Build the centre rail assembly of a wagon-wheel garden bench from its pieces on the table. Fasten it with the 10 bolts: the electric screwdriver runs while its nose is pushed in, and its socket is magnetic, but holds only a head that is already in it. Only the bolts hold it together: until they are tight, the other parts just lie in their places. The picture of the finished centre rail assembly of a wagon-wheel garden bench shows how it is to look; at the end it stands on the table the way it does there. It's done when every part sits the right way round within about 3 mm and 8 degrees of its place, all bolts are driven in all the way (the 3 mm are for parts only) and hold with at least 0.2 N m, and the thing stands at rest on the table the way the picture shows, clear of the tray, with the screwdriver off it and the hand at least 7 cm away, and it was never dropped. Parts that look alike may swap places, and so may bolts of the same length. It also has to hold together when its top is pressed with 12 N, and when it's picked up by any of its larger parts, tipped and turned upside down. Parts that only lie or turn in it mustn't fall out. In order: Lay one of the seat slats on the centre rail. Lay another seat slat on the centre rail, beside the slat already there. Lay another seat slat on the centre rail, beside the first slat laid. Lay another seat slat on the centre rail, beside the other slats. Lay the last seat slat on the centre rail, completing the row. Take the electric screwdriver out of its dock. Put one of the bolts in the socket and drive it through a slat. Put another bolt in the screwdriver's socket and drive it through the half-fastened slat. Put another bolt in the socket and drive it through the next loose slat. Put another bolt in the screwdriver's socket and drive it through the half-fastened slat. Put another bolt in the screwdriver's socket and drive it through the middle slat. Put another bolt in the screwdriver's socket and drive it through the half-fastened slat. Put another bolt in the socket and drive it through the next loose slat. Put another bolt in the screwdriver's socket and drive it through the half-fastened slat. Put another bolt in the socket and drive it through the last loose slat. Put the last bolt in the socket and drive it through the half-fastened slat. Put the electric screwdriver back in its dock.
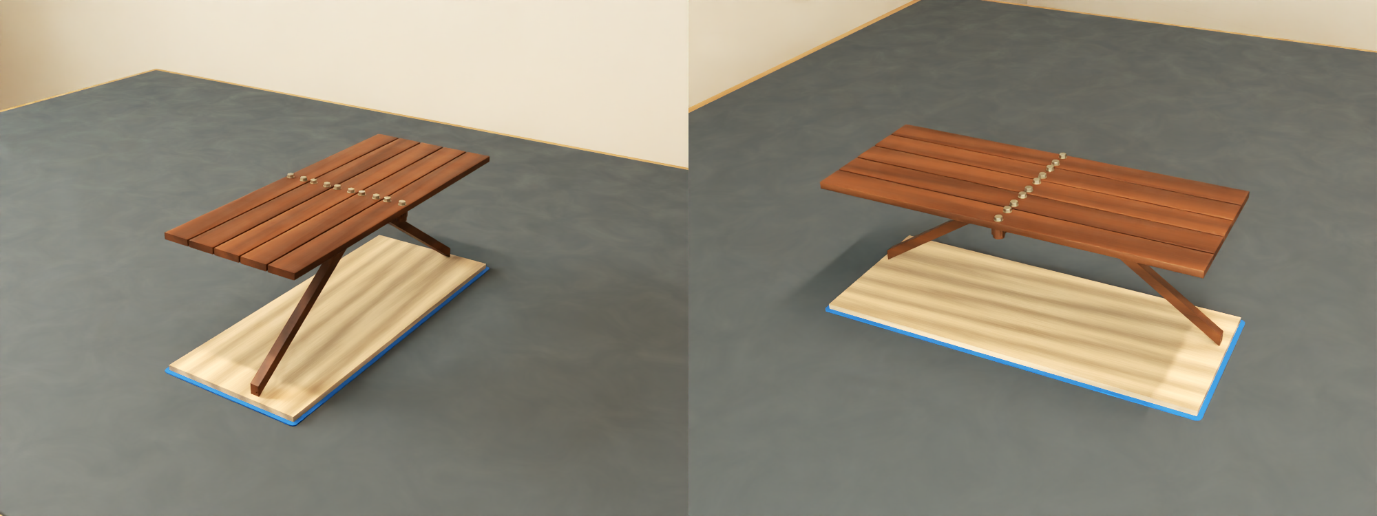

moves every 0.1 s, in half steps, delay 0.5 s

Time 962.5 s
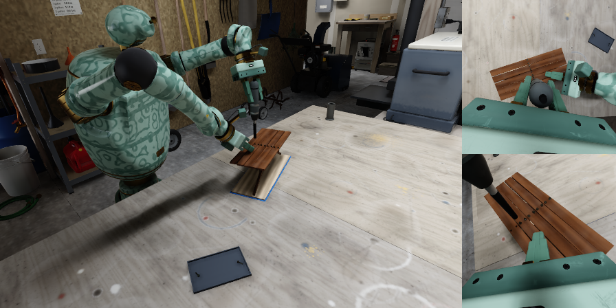C529 R515622470561569538553500415000e447534410 L520581482522591465416500446031e500545571

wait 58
R498498500500500500514 L498494502
R496486497500500500506 L500490502
R492470490500502500496 L502482498
R482458476500510498500 L508476489500500498500
R475458457503520496500 L514472478499500496500
R476484431507534493500e456520431 L522466467
R476510410512548492500e455570404 L530460461
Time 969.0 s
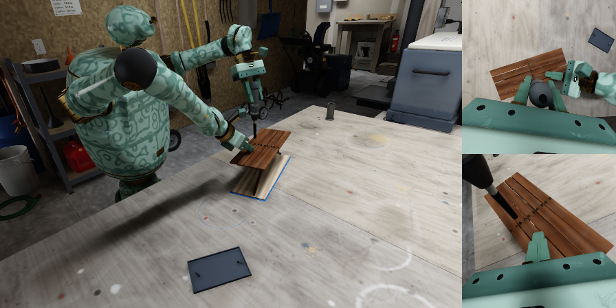C529 R514622470561569538553500415012e447534410 L520581482522591465416500446031e500545571

R472526397511556496500e449592403 L532458459500500498500e493482448
R467528392508556501500e444588418 L527460462
R461538391506556509500e443582435 L522472471500500500500e495494452
R463534392505556515500e442566449 L519472475500500502500
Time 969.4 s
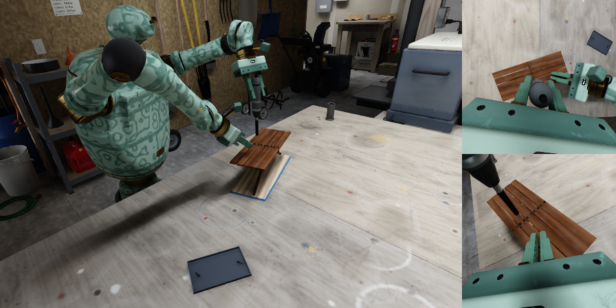C529 R511615465565568534547500412006e441528407 L522577480523591465416501446031e500543569

R454532394504554521500e448546462 L509474483500500502500
R448542397507552528503e454538471 L503490492
R456542396508550534500
R460536397512546537506
